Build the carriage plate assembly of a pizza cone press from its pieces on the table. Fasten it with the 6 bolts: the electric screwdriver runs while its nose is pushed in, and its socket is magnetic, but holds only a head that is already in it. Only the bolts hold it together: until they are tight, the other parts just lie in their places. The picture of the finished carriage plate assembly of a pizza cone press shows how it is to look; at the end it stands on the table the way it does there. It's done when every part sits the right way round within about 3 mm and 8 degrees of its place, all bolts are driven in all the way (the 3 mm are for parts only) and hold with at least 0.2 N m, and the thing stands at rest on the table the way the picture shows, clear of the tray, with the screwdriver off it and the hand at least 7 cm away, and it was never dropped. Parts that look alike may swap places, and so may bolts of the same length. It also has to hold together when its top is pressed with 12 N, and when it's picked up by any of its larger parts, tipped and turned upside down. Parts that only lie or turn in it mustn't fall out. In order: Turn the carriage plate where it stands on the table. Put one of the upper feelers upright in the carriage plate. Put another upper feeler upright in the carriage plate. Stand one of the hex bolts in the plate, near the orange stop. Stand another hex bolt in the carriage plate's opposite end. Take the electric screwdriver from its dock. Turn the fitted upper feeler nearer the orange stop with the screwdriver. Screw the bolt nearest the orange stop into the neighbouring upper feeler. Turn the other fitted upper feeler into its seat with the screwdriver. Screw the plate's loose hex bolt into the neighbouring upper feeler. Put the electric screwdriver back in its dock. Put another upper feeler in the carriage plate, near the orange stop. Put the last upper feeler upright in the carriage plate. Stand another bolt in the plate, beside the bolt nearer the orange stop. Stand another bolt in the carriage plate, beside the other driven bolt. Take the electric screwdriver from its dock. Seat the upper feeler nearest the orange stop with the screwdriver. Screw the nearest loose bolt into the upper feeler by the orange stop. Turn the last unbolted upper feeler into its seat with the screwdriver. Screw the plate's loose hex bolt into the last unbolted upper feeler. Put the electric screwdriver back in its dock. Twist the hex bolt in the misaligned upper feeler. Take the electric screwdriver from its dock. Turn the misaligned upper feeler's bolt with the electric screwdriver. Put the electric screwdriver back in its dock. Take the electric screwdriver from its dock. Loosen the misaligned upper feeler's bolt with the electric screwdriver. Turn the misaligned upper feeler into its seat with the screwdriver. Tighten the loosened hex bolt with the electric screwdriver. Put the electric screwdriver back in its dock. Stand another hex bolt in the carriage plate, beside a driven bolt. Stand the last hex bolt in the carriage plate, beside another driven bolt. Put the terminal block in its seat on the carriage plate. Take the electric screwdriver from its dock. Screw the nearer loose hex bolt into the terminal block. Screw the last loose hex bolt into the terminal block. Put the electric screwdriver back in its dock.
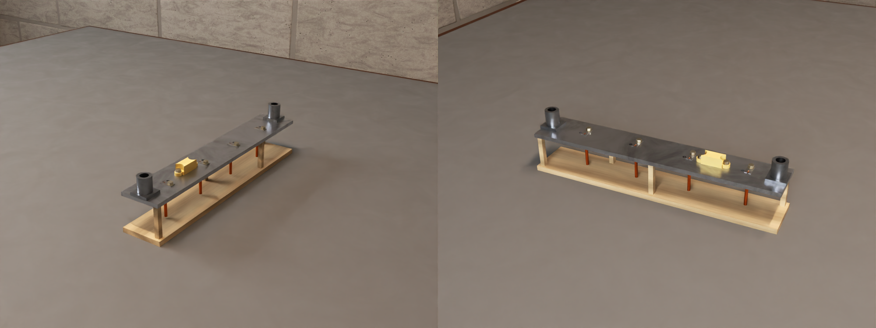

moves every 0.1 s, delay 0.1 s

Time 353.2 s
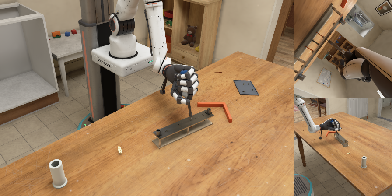C534 R533634453469494405595490470000t549591645i529558591m508555593r487549587l470547584e496541558

R499500501
Rl498510483
hold
hold
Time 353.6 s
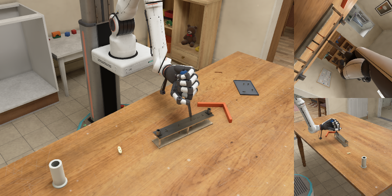C534 R533635453469494405595490470000t549591645i529558591m508555593r487549587l470547584e496542557

Rr498508491
R498500501
hold
hold
R498499501
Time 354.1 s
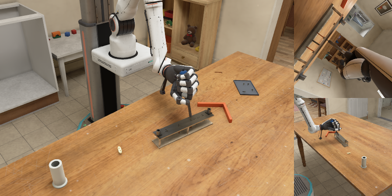C534 R533635453469494405595490470000t549591645i529558591m508555593r486549587l470547584e496542557

hold
R498499502
hold
Rl499510484
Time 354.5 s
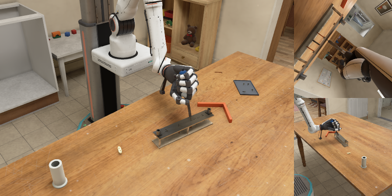C534 R532635453469494405595490470000t549591645i529558591m508555593r486549587l470547584e496541557

R499498501
R499499502
hold
R499500502l498510484
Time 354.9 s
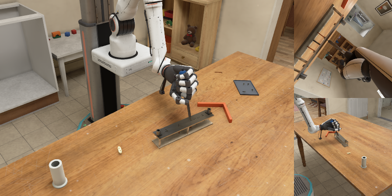C534 R532635453469493405595490470000t549591645i529558591m508555593r486549587l470547584e496542557

hold
R499500501m499510491
hold
hold
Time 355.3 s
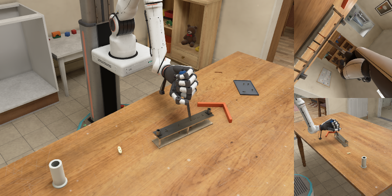C534 R532635453469493405595490469000t549591645i529558591m508555593r486549587l470547584e496542557

hold
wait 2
R501499498503500502500
R504499494506500505500
R506499492509500506500
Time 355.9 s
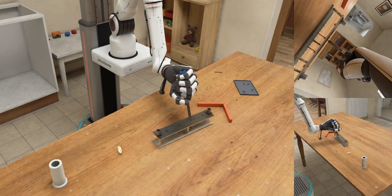C534 R532635453469495405595491469000t549591645i529558591m508555593r486549587l470547584e496541558

R506498492510500506500
R506498492509499505500r499508491
R506499492510499505500
R506499492510499505500i501507492
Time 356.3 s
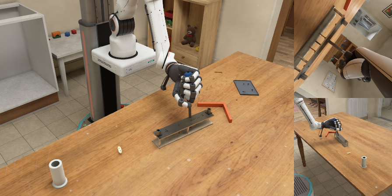C534 R535636449468503405595503468000t549591645i529558591m508555593r486549587l470547584e493538562

R506500492510499505500
R506501492510499505500
R505502493510499505500
R503501495507499503500
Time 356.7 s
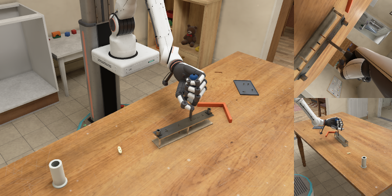C534 R538638445467512406594516469000t549591645i529558591m508555593r487549587l470547584e492536565

R501500499
hold
Ri500508493
hold
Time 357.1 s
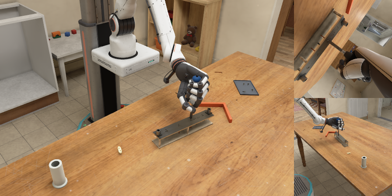C534 R540639443467517407593520470000t549591645i529558591m508555593r487549587l470547584e491535565

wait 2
Rr498508491
hold
Rl497510485
hold
R500500501501499500500
R500502500502498500500
R500503500502497500500
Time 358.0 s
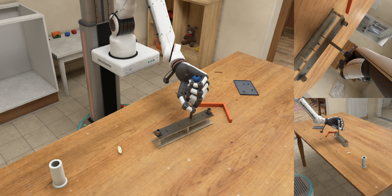C534 R540639443468517407594520471000t549591645i529558591m508555593r486549587l470547584e491535565

R500503500l498510484
R499502501
R499502501
R499502501
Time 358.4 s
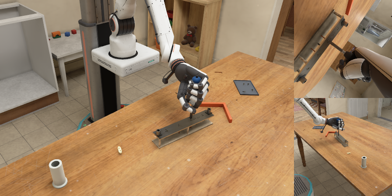C534 R540639442470518406594520474000t549591645i529558591m508555593r486549587l470547584e490535565

R499503501
R499503501499500501500
hold
Rr499508491
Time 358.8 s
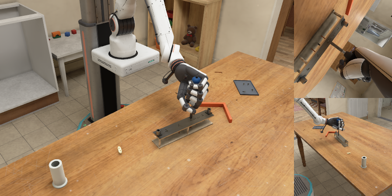C534 R540640442470519407594520474000t549591645i529558591m508555593r486549587l470547584e491536564

R499502501
R499503501i500507492
hold
hold
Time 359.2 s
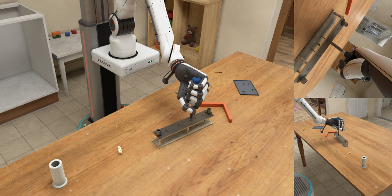C534 R540640442470519407594520473000t549591645i529559591m508555593r487549587l470547584e491536564

hold
Rm499511492l499510484
R498503501
hold
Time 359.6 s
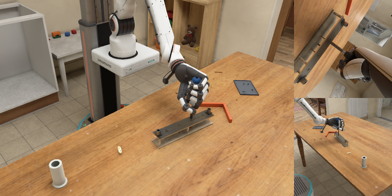C534 R540640442470519407594519473000t549591645i529558591m508555593r487549587l470547584e491536564

Rm499509492
R499503501l498510484
hold
hold
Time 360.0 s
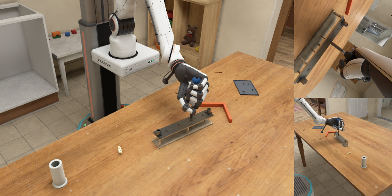C534 R540640442470520407594519473000t549591645i529558591m507555593r487549587l470547584e491536564

hold
hold
Rm500509492
hold
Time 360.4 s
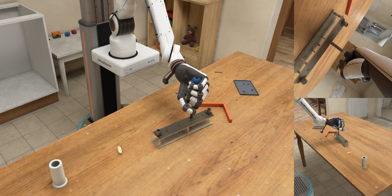C534 R540640442470520407594519473000t549591645i529558591m507555593r487549587l470547584e491536564

hold
R498504501
hold
R498503501
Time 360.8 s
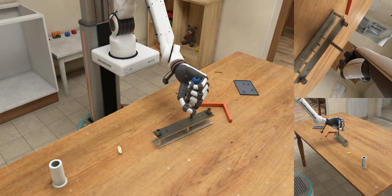C534 R540640442470520407594519473000t549591645i529558591m508555593r487549587l470547584e491536564

hold
hold
hold
Rm499509492
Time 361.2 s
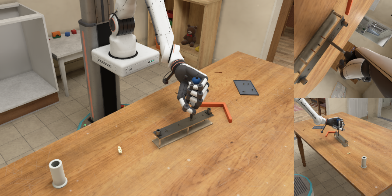C534 R540640442470520407594519473000t549591645i529558591m508555593r487549587l470547584e491536564

Rr498508491
hold
hold
hold
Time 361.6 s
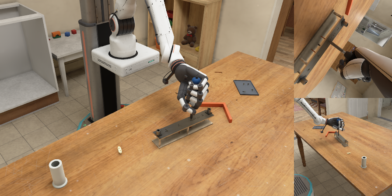C534 R540640442470520407594519473000t549591645i529558591m508555593r486549587l470547584e491536564

hold
hold
hold
hold
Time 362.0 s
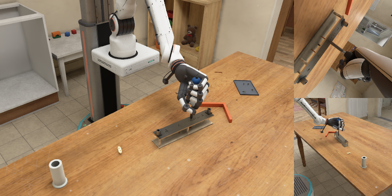C534 R540640442470520407594519473000t549591645i529558591m508555593r486549587l470547584e491536564

hold
hold
hold
Ri501508493
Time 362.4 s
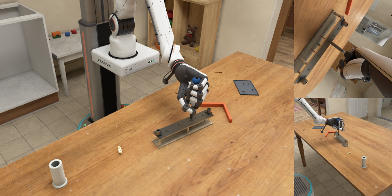C534 R540640442470520407594519473000t549591645i529558591m508555593r486549587l470547584e491536564

Rr499508491
hold
hold
hold
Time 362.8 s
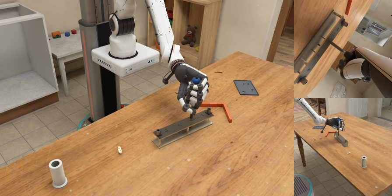C534 R540640442470520407594519473000t549591645i529559591m508555593r487549587l470547584e491536564

hold
hold
Rl497510484
hold
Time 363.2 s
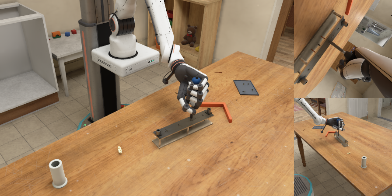C534 R540640442470520407594519473000t549591645i529559591m508555593r487549587l470547584e491536564

hold
hold
Ri500507492
Rl498510484
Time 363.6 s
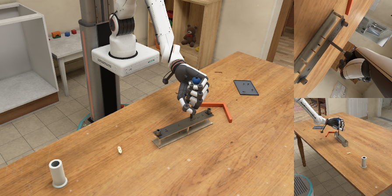C534 R540640442470520407594519473000t549591645i529559591m508555593r487549587l470547584e491536564

hold
hold
R499503502
hold
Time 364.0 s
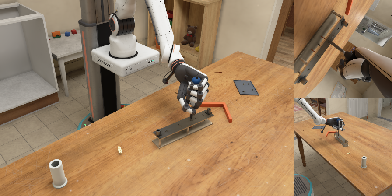C534 R540640442470520407594519473000t549591645i529559591m508555593r487549587l470547584e491536564

hold
hold
hold
hold
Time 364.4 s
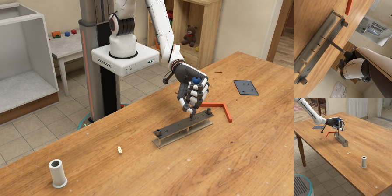C534 R540640442470520407594519473000t549591645i529559591m508555593r487549587l470547584e491536564

Rm500509492
hold
hold
hold
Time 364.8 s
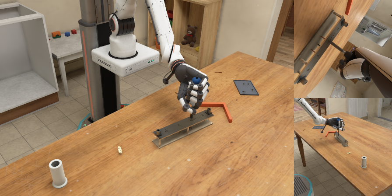C534 R540640442470520407594519473000t549591645i529559591m508555593r487549587l470547584e491536564

hold
hold
hold
Rm499509492
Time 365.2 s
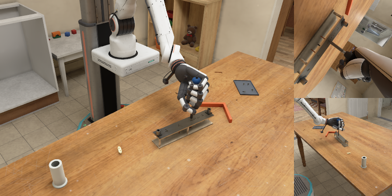C534 R540640442470520407594519473000t549591645i529559591m508555593r487549587l470547584e491536564

hold
hold
hold
Rl499510484
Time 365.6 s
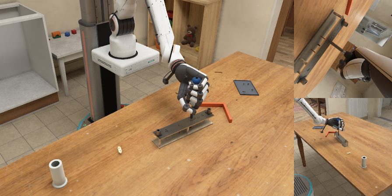C534 R540640442470519407594519473000t549591645i529559591m508555593r487549587l470547584e491536564

hold
hold
hold
Rl498510484
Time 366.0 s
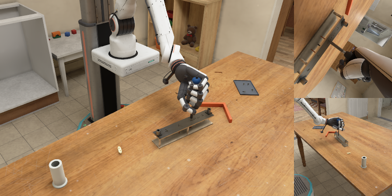C534 R540640442469519407594519473000t549591645i529559591m508555593r487549587l470547584e491536564

hold
hold
hold
hold
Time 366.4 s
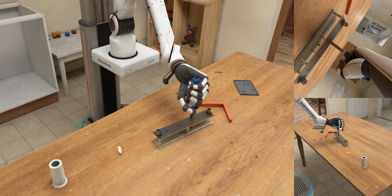C534 R540640442469519407594519473000t549591645i529559591m508555593r487549587l470547584e491536564

Rr498508492
hold
hold
hold
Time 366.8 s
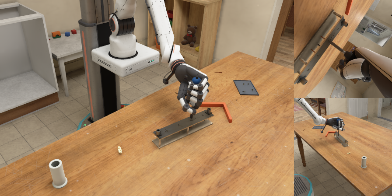C534 R540640442469519407594519473000t549591645i529559591m508555593r486549587l470547584e491536564

hold
hold
hold
hold
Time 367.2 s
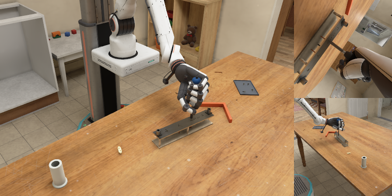C534 R540640442469519407594519473000t549591645i529559591m508555593r486549587l470547584e491536564

Rr499508491
Rl498510485
hold
hold
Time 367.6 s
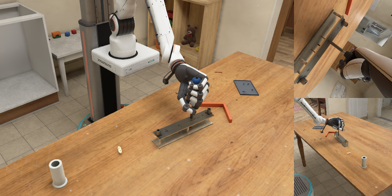C534 R540640442469519407594519473000t549591645i529559591m508555593r486549587l470547584e491536564

hold
hold
hold
hold
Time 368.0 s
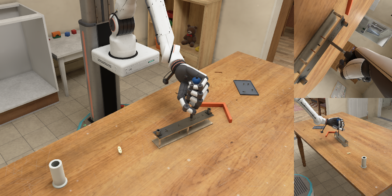C534 R540640442469519407594519473000t549591645i529559591m508555593r487549587l470547584e491536564

hold
hold
hold
hold
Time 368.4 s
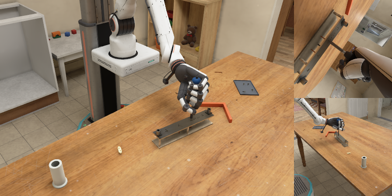C534 R540640442469519407594519473000t549591645i529559591m508555593r487549587l470547584e491536564

R499503501
R499502502
R499501503
R500502504
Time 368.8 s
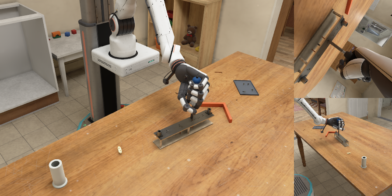C534 R540640442469519407594519473000t549591645i529559591m508555593r487549587l470547584e491536564

R501501505
R501501505
R501501505
R501501505
